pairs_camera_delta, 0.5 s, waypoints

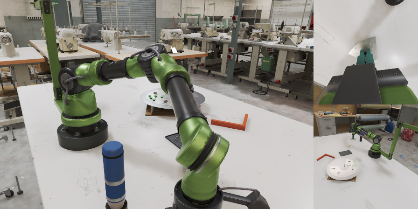R 59 266 379, 0 94 35, -16 -35 92, 7. Camera 401, 1 -94 -35

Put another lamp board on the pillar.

position x=+6 y=-46 z=+7 rotation rx=+2.6 ry=-1.2 rz=-0.6 grip=-7
